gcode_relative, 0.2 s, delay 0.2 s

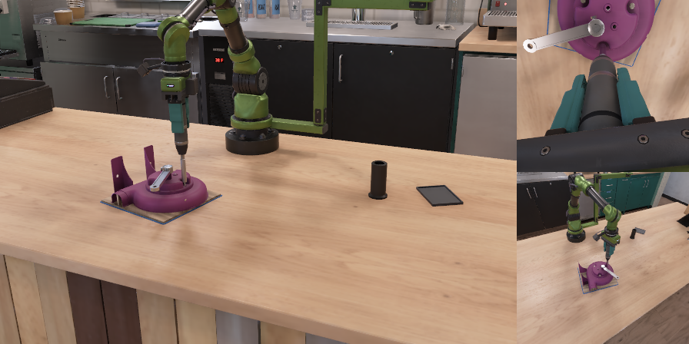R 464 41 205, 0 0 -100, -97 -25 0, 33. Camera 1647 825 614, -84 -41 -36, -43 90 -2

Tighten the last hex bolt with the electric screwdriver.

G91 G1 X0.1 Y0.0 Z-1.3 A0.0 B0.0 C0.0 S0.0
